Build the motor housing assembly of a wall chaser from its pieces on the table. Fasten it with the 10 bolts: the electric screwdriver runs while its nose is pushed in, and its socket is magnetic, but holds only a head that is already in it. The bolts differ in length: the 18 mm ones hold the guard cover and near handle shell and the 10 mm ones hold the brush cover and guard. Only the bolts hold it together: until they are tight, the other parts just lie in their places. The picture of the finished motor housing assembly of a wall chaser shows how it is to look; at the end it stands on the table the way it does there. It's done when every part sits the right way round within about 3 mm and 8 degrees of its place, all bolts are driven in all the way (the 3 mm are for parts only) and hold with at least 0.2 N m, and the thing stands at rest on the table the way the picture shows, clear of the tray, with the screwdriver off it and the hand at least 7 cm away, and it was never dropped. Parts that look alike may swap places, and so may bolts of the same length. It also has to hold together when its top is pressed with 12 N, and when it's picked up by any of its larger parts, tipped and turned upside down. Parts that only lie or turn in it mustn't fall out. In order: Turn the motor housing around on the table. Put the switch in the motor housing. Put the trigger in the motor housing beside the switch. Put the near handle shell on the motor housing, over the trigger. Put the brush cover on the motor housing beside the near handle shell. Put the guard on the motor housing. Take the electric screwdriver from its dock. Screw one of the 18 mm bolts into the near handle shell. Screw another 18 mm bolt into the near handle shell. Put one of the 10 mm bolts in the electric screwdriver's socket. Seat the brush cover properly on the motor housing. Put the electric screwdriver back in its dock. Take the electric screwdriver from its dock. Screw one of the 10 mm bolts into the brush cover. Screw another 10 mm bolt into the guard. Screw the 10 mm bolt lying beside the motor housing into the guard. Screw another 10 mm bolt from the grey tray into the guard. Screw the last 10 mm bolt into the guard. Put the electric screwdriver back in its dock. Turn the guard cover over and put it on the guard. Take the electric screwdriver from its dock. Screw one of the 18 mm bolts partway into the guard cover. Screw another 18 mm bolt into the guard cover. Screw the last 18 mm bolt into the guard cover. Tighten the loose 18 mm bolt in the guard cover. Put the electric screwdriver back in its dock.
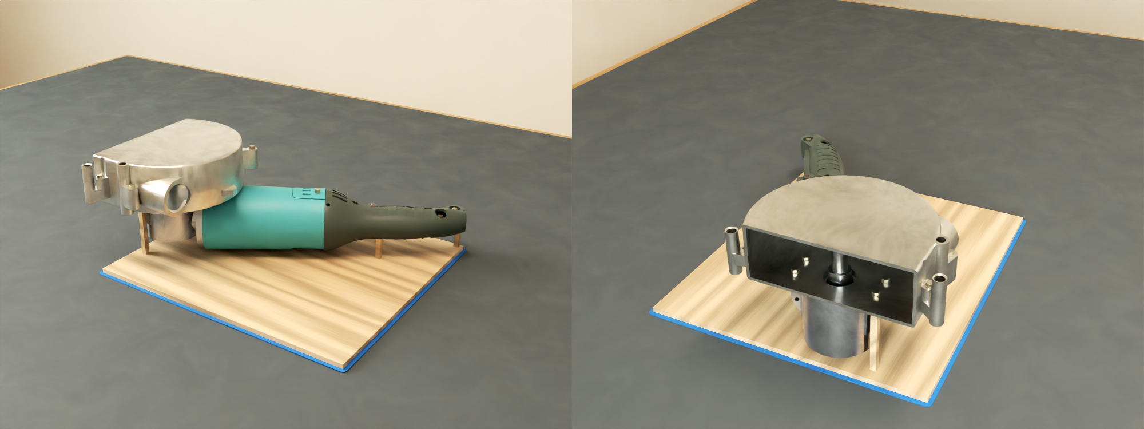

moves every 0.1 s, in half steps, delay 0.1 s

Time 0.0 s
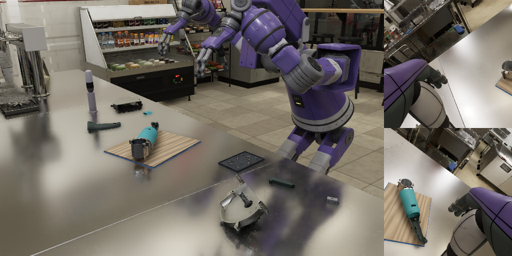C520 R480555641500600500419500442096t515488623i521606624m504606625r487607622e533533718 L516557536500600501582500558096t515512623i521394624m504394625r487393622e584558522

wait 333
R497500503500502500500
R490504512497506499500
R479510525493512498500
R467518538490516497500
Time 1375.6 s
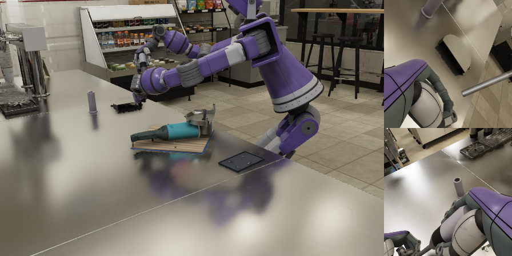C520 R433583722513570430403525507029t515523624i524567625m506568625r490543555e517578757 L442616692553530580579448467000t520459606i519450607m507455563r490457556e497572603

Rt503530490
hold
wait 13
L495498491
R501496502 L483496472
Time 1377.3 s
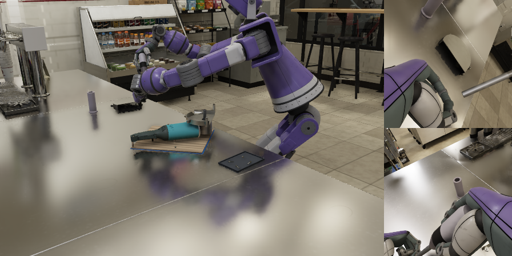C520 R433583722513570430403525507029t515524624i524567625m506568625r490543555e517578757 L442616692553530580579448467000t520459606i519450607m507455563r490457556e497572603

R499494503 L481484447494502507500
R499494503 L491466429481506518500
R501494502 L505448421469510531500e513426431
R501494504 L519440423459512539500
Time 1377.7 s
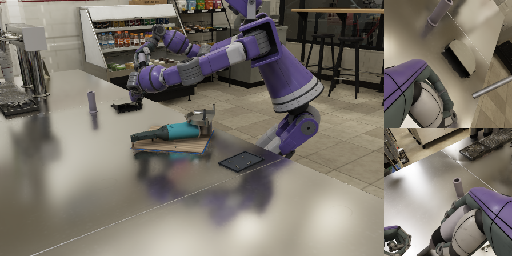C520 R433583722513570430403525507029t515524624i524567625m506568625r490543555e517577757 L440612681552538576581451469000t520459606i519450607m507455563r490457556e497568598

R500494506 L531436427454514542500
R500494506 L540434428454514542500
R500492506 L543430427453516545500
R500490506 L540430428454516542500
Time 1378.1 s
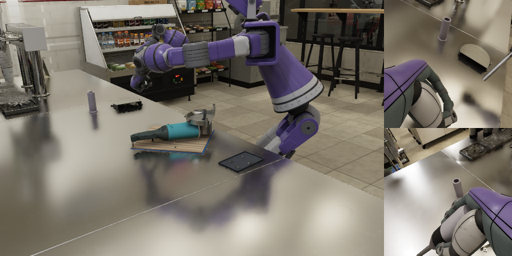C520 R433582723513570430403525507029t515524624i524567625m506568625r490543555e517576758 L445600664540574553592469475000t520459606i519450607m507455563r490457556e504549582

R498488507 L538432431454514542500
R496488508 L540436430454514542500e553458457
R498490507e498492505 L538444435458514537500
R498492507 L531456446465510528500
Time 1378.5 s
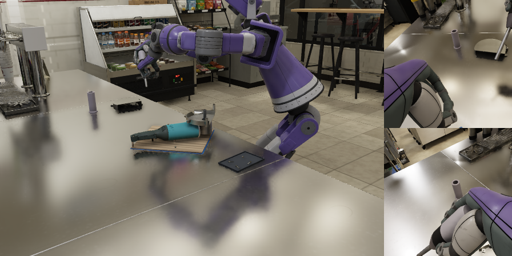C520 R432580724513570430403525507029t515524624i524567625m506568625r490543555e516575758 L453586647515597520595491472000t520459606i519450607m507455563r490457556e516538571

R498490507 L520470463475508520500
L509490484488504509500
hold
hold
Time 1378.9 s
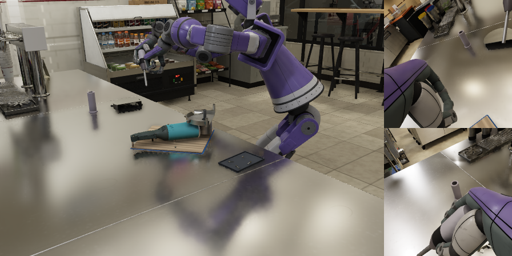C520 R432579725513570430403525507029t515524624i524567625m506568625r490543555e516574759 L458580638500600502594501467000t520459606i519450607m507455563r490457556e522535566

L500500500
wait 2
Rm500485494
B502498500
B506494500
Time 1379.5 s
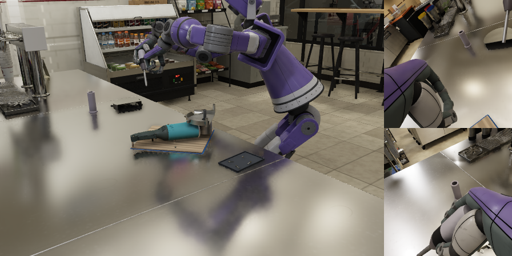C520 R432579726513570430403525507029t515523624i524567625m506568625r490543555e516574759 L458580638500600502594500467000t520459606i519450607m507455563r490457556e522535567

B511488500
L499500503 B517483500
B522478500
B526473500
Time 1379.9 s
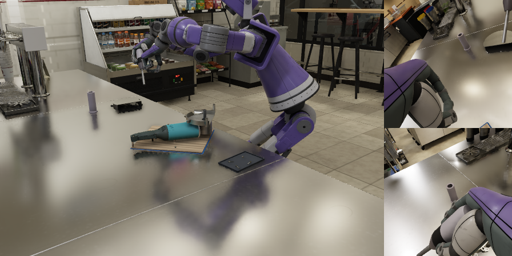C520 R428579732513570430403525507029t515523624i524567625m506568625r490543555e513574764 L453580645500600502594500467000t520459606i519450607m507455563r490457556e519535571

B530469500
B532467500
B534465500
B535464500
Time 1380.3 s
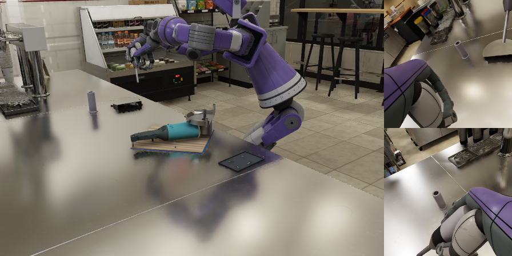C520 R415579750513570430403525507029t515523624i524567625m506568625r490543555e499574783 L441580662500600502594500467000t520459606i519450607m507455563r490457556e505535591

B535465500
B533466500
R501496497 B532467500
B529470500
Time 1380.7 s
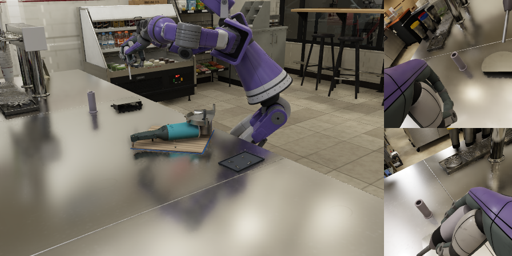C520 R403579768513570430403525507029t515523624i524567625m506568625r490543555e487574801 L428580680500600501594500467000t520459606i519450607m507455563r490457556e493535608

B526474500
B522477500
B517483500
B512488500
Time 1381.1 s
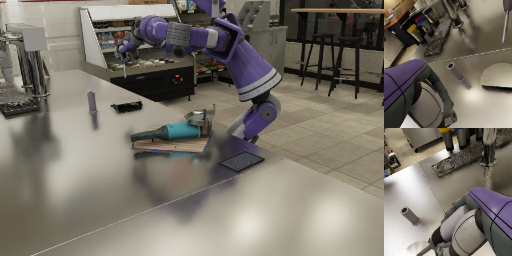C520 R395579778513570430403525507029t515523624i524567625m506568625r490543555e480574810 L421580691501600501594500467000t520459606i519450607m507455563r490457556e486535618

B506493500
hold
hold
hold
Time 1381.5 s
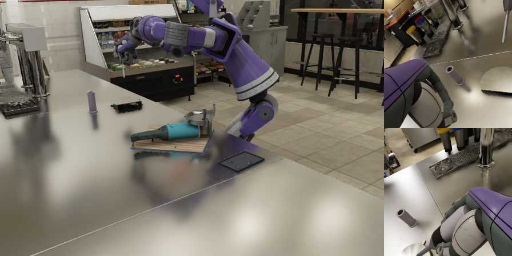C520 R393579781513570430403525507029t515523624i524567625m506568625r490543555e478574814 L419580694500600501594500467000t520459606i519450607m507455563r490457556e483535622

hold
hold
hold
hold
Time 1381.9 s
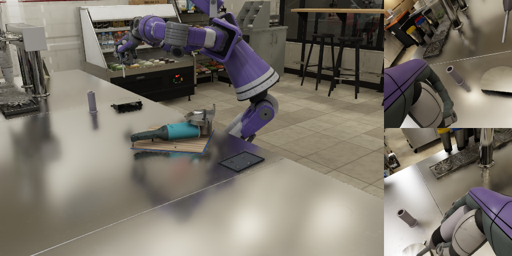C520 R394579781513570430403525507029t515523624i524567625m506568625r490543555e478574814 L419580694500600502594500467000t520459606i519450607m507455563r490457556e484535622

Rt504529490
hold
hold
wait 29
L500502500503496497500t499490493i502510494
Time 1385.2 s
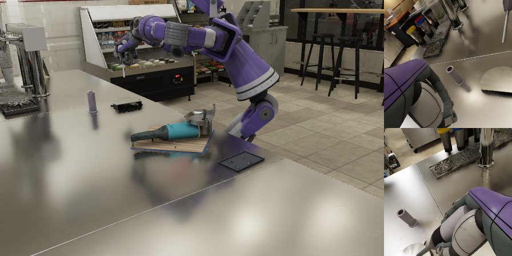C520 R394579781513570430403525507029t515523624i524567625m506568625r490543555e478574814 L419580694500600502594500467000t520459606i519450607m507455563r490457556e484535622

L499504503510486492500t498495496i501504497m500501503r500502504
L499508503518476485500t497503499i499495500m500501507r500501506
L498514501526466478500t497506500i498491501r500502508
L499518498531456474500i499492501m500500505
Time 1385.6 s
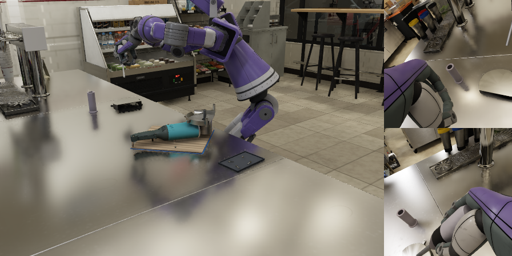C520 R394579781513570430403525507029t515523624i524567625m506568625r490543555e478574814 L419581695508599512598494480000t518460605i519447607m507456568r490458560e483536622

L501518491530452472500r500501504
L506518481528450471500m500500502
L507518468526448471500t500501500m500500502
L510518458524448472500m500500503
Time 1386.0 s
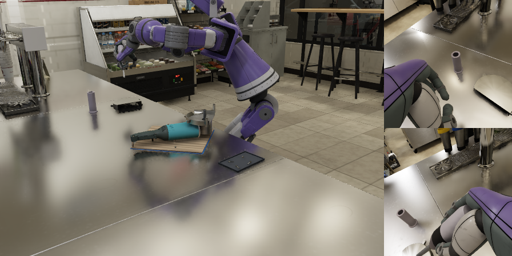C520 R393579781513570430403525507029t515523624i524567625m506568625r490543555e478574814 L420584693518592535597477508002t517465606i518440608m507456571r490459565e484539621

Rm499485493 L516518451521448471500
L524518444519446470500
L529514434515446471500
L533512428511446472500
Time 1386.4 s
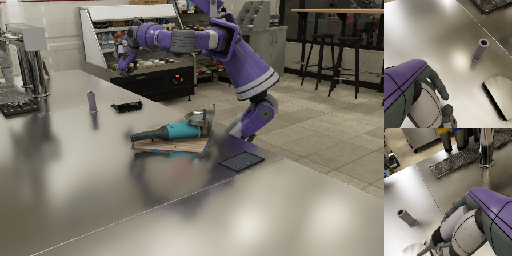C520 R393579781513570430403525507029t516523624i524567625m506568625r490543555e478574814 L423588684518579558579453539003t517466606i518440608m507456574r490459566e492542616

L540514417511444471500
L546514415507446472500
L553514412505444473500
L559512412501446474500
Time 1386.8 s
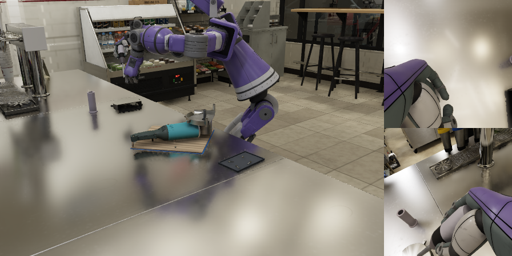C520 R394579781513570430403525507029t516523624i524567625m505567625r490543555e478574814 L431591667507571570545435561003t517466606i518440608m507456574r490459566e505546610

L562512413497452475500e565526487
L566512414495452476500
Rt503530490m500486494 L570508417496454478500e564528496
Re502494499 L573504420494458479500
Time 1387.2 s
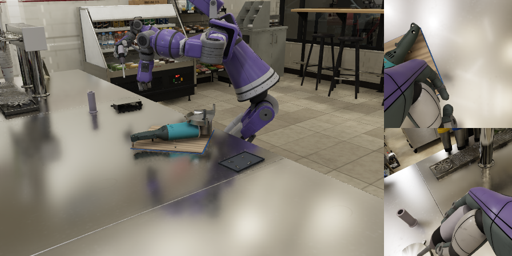C520 R394579781513570430404525507029t516523624i524567625m505567625r490543555e477575814 L444593648492571570505430571003t517466606i518440608m507456574r490459566e520552607

Rt502529490 L575508421492458479500e565522502
L575512421491458480500
L575514421489462481500e566492506
Rm500485494 L576510423487464481500e567462508
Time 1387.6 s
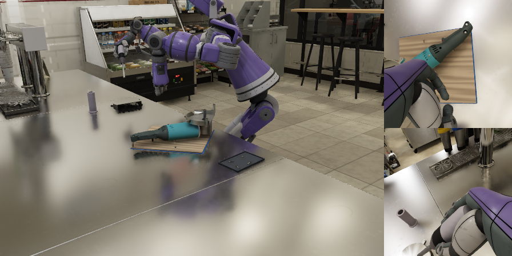C520 R394579781513570430404525507029t515523624i524567625m505568625r490543555e477575814 L461596630481576562471435570003t517466606i518440608m507456574r490459566e535557607

Re500498500 L578508427486464484500e565448510
L576508434486466484500e561442514
L578502433484466485500e551440517
L576498429484466485500
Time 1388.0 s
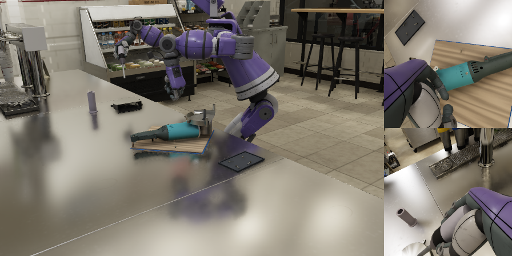C520 R394580781513570430404526507029t514523624i524567625m505568625r490543555e478575814 L477598614476584549445447564003t517466606i518440608m507456574r490459566e550547610

L578504429484466485500e539446520
L579508431484466485500
L580502428482464485500
Rt504529491 L581502430481466488500
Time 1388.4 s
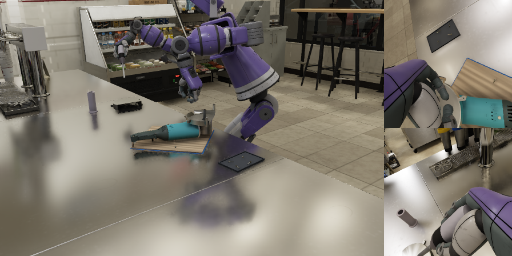C520 R393579781513570430403525507029t514523624i524567625m505568625r490543555e478574814 L494599598475592531424461552003t517466606i518440608m507456574r490459566e559536614

L583506431476468487500
L587508434474468486500
L589506440472468487500e525488516
Rt504530490 L588506442472468487500
